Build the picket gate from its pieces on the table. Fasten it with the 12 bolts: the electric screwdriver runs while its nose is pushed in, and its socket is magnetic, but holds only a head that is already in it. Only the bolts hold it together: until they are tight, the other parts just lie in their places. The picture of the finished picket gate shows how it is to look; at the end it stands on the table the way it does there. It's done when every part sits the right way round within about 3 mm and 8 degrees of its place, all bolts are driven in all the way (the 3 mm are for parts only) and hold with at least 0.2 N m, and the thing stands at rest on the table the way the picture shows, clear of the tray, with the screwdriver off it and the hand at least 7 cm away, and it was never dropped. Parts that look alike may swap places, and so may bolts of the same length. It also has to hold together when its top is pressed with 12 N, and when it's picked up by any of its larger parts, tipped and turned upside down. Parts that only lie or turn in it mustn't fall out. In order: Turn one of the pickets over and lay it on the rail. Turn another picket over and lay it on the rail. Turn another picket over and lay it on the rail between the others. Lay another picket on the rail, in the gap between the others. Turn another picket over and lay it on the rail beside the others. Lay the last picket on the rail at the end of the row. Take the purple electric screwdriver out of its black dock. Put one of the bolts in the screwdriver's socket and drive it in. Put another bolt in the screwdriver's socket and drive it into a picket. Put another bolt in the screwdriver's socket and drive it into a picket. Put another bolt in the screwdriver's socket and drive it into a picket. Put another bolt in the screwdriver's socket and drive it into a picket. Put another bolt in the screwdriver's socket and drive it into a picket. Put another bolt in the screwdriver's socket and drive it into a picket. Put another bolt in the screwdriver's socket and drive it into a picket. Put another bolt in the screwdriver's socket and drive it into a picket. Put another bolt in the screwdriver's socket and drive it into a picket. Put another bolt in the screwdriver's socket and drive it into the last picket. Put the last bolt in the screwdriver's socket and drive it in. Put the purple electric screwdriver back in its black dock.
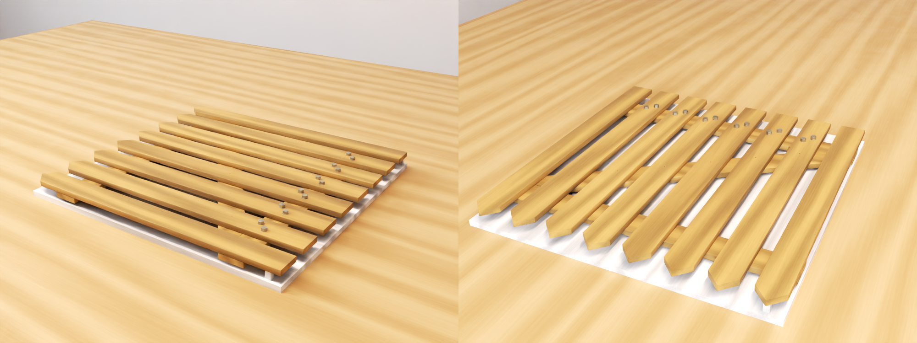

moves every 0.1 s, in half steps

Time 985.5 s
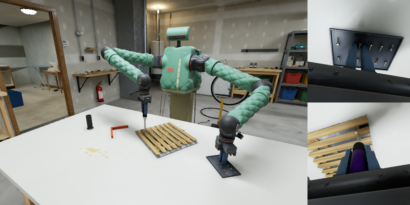C518 R487597480499600500456500590030e410499573 L592636406500600500509500400011e683556491

hold
R499496504
hold
hold
hold
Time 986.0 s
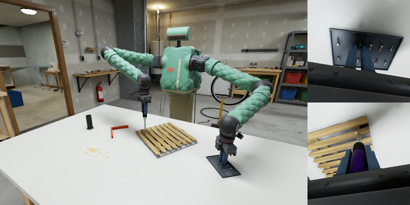C518 R487597480499600500456500590030e410499573 L592636406500600500509500400011e683556491

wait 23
R500498502
R500502502
R499504504 L499494504
R499506504
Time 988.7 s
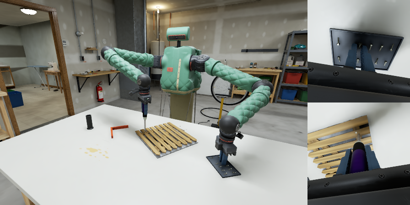C518 R487597480499600499456500590030e410499573 L592636406500600500509500400011e683556491

R499508504
R499508504
L500496502500500500497
R499506504 L500496502500500500506
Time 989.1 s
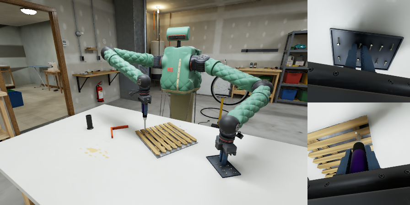C518 R487598480499600499456500590030e410499572 L592636406500600500509500400007e683556491

hold
L500496502500500500497
L500496502500500500497
hold
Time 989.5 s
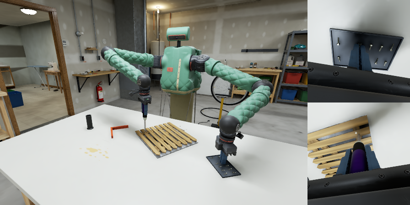C518 R487598480499600499456500590030e410499572 L592636406500600500509500400002e683556491

hold
hold
hold
hold
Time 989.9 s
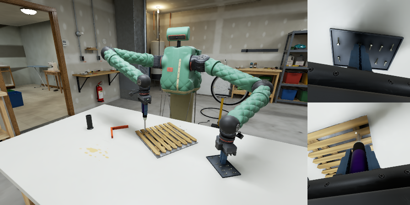C518 R487598480499600499455500590030e410500572 L592636406500600500509500400002e683556491

R499506504
hold
hold
hold
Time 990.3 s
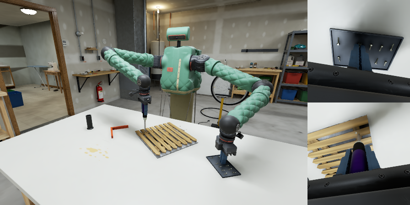C518 R487598480499600499455500590030e410500572 L592636406500600500509500400002e683556491

hold
L500494502
R499506504 L500488502
L500480502
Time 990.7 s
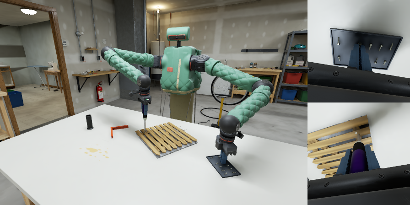C518 R487599480499600500455500590030e410500572 L593635406500600500509500400002e684556491

L497470506500502500500
L496460510500508502500
L497456516503518507500
L497456526504530513500
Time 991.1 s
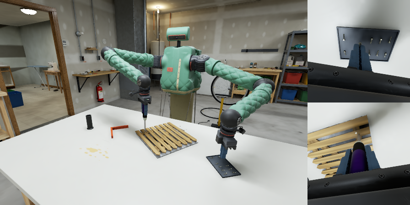C518 R487599480499600499455500590030e410500572 L592628408497600502500502400002e686553492

L494462535505544517500
R499506504 L494468548506558523500
L490474555505566527500
L492474557502570533500
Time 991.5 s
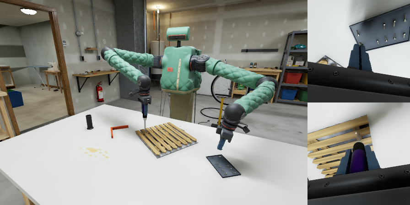C518 R487599480499600499455500590030e410500572 L590622418482598510457501410002e693551496

L490478559498568534500
L490478559496566536500
L490480559494564535500
L490480557490564537500
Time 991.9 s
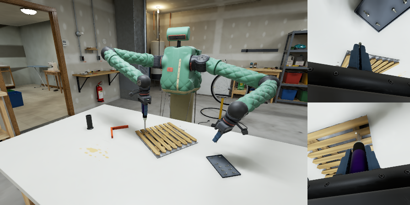C518 R487599480499600499455500590030e410500572 L588618430464591519422482441002e701550502

L492482559487564540500
R500506502 L492482559484562544500
L492484559482560544500e523500520
L492484559478558545500
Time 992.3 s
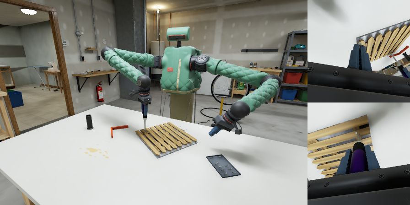C518 R487599480499600500456500590030e411500572 L586615442448581529414451484002e708549508

L492486559476556547500
L491486561473552548500
R499506504 L492488559471550550500
L492490559469548551500
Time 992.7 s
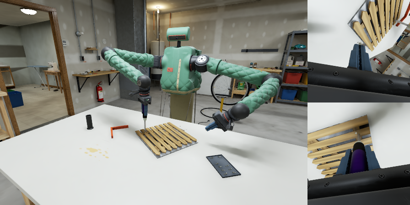C518 R487599480499600500456500590030e410500572 L584613453436568535435427522002e714548514

L492492559467544551500
L493494562464542553500
L494494560462538554500
L494494560459536558500
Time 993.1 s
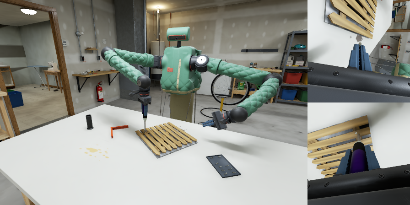C518 R487599480499600500455500589030e410501572 L582612467423548542483422560002e719548520

L494496558457534558500
L496498558455530557500
L496500560455526557500
L496502558455522557500
